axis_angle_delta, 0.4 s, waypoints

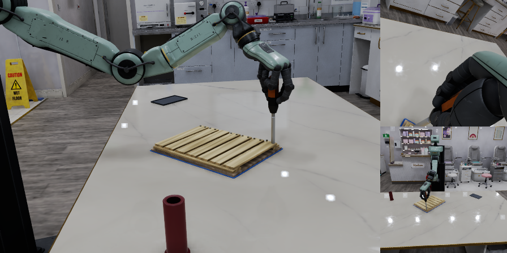R 856 99 168, 2 2 -100, 86 -51 0, 12, tips 21 42 148, 31 66 148, 8 81 149, -13 51 67. Base. Camera 870 -999 445, -23 92 -32, 97 22 -5

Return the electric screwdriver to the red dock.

position: 0.1 0.1 2.1; rotation: -0.40 -0.54 -0.74 0.1; gripper: 0.0; thumb: 0.3 3.3 -1.5; index: -0.2 -0.5 -0.2; middle: -0.2 -3.1 -1.6; ring: 0.0 0.0 0.0
base: 0.0 0.0 0.0
